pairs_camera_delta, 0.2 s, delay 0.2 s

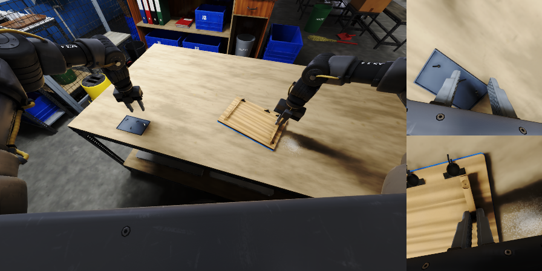R 384 -63 684, 0 55 84, 82 48 -31, 9. L -342 -138 702, 0 55 84, 99 -13 8, 46. Base. Camera 578, 0 -54 -84

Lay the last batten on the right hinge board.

R: position x=-1 y=+6 z=+8 rotation rx=+0.1 ry=+0.0 rz=+0.0 grip=-9 | L: position x=+0 y=+0 z=+0 | base forward=+0 left=+0 turn_left=+0.0
